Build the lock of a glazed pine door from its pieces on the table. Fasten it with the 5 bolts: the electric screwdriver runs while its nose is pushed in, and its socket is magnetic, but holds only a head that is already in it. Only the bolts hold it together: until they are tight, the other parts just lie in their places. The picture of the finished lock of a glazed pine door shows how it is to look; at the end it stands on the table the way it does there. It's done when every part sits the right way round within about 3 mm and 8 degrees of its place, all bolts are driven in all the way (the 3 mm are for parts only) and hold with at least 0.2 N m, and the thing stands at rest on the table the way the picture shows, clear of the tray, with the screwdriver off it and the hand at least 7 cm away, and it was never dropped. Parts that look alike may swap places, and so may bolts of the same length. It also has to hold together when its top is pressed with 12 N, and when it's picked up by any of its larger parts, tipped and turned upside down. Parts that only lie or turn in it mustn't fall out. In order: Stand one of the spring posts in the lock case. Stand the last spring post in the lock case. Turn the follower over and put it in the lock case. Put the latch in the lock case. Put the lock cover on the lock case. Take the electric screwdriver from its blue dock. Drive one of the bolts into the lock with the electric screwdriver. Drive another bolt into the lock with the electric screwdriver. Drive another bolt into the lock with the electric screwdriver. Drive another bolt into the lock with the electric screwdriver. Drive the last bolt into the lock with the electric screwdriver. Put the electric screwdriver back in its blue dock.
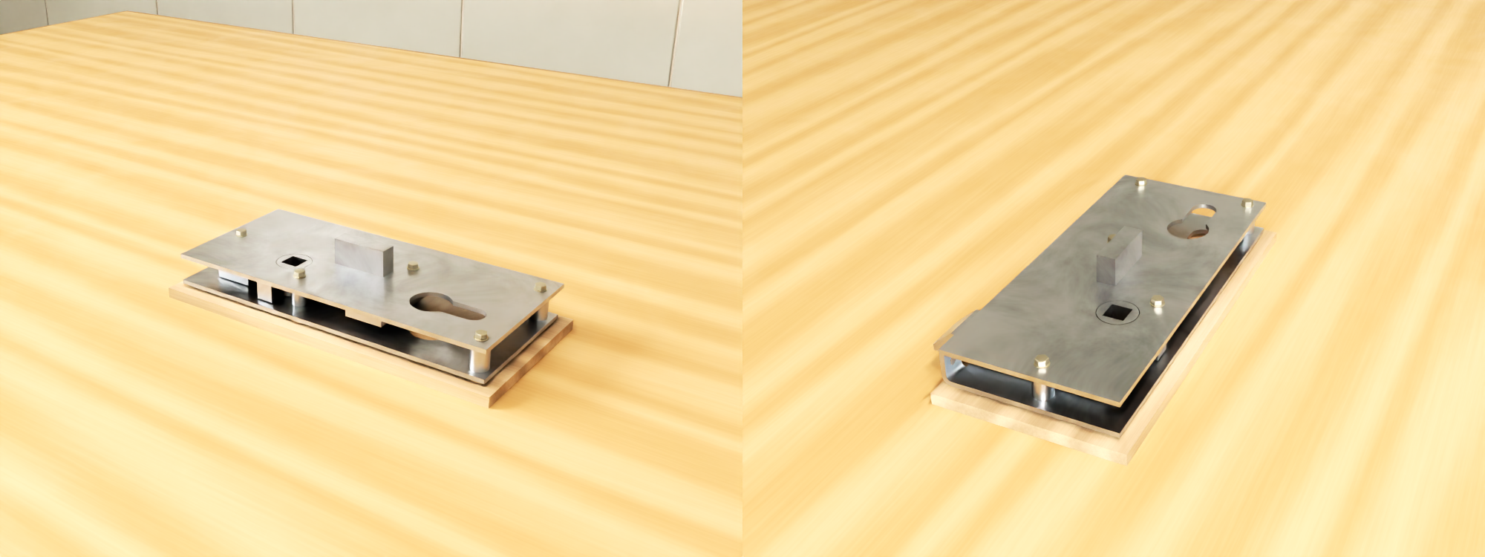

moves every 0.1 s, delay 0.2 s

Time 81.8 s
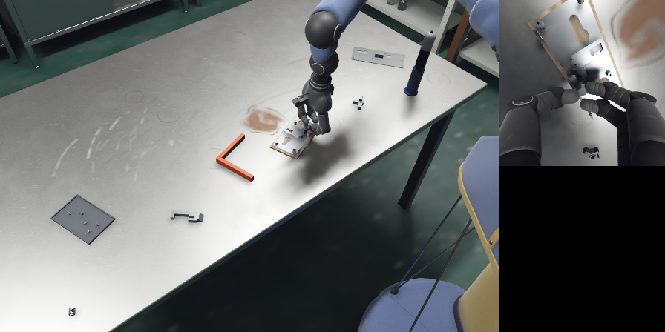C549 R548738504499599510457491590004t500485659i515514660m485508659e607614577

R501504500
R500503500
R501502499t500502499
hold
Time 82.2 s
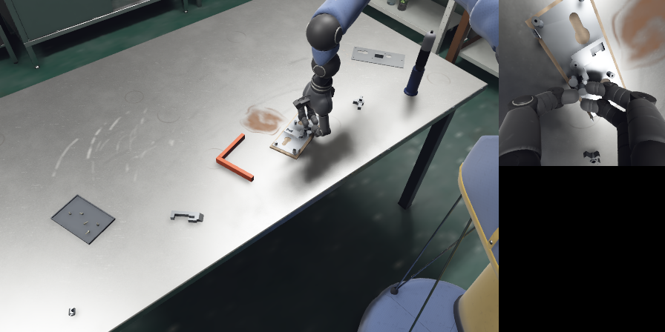C549 R548740504497599510457490590004t500485659i515514660m485508659e608617577

hold
hold
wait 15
R500500499e506508502
R500501499
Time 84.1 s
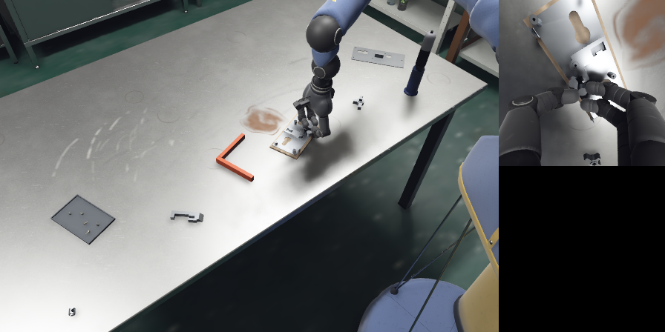C549 R548741504497599510457490590004t500485659i515514660m485508659e608617577

R501501499
R501500499
hold
hold
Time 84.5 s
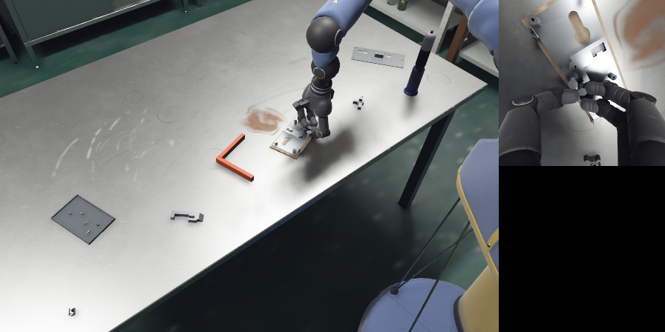C549 R548742504497599510457490590004t500485659i515514660m485508659e608619577

hold
hold
hold
hold
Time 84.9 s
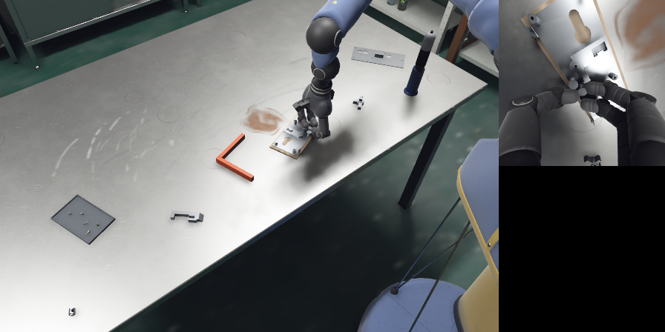C549 R548742504497599510457490590004t500485659i515514660m485508659e608619577

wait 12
Rt500501500i500499500
Rt500499500i500501500
Rt500498500i500502500m500502500
Rt500497500i500503500m500504500
Rt500496500i500504500m500505500
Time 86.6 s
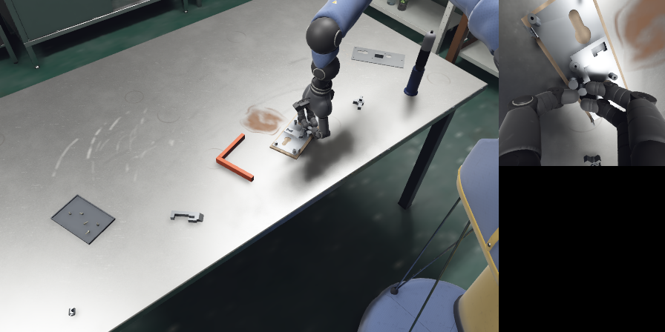C549 R548742504497599510457490590005t500485659i515515660m485508659e608619577

Rt500498500i500502500m500505500
Ri500500499m500505501
Ri500499500m500504501
R500494499i500499500
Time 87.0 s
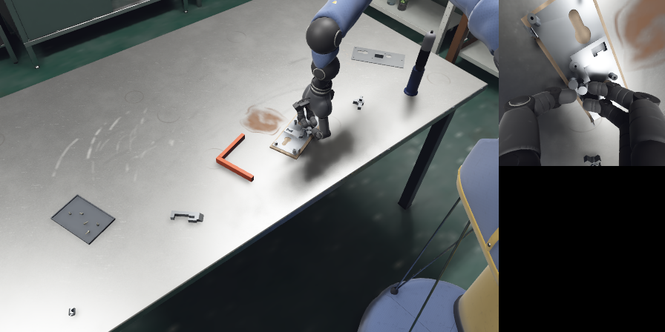C549 R548743504497599510457490590012t500481659i515518660m485512659e608619577

R500487499m500502500e510508504
R498483505
R496484514
R492487522
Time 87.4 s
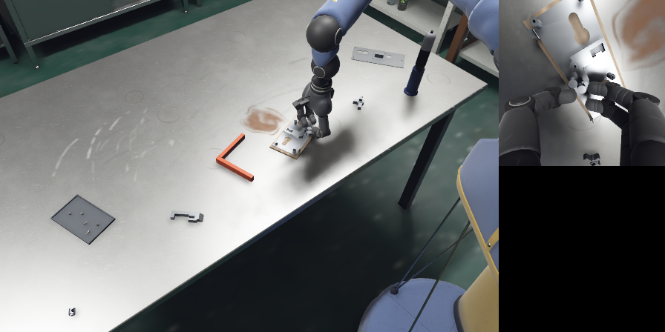C549 R548741504497599510457490590014t500481659i515518660m485517660e609620577

R491493527
R491497526
R492498522
R495498514
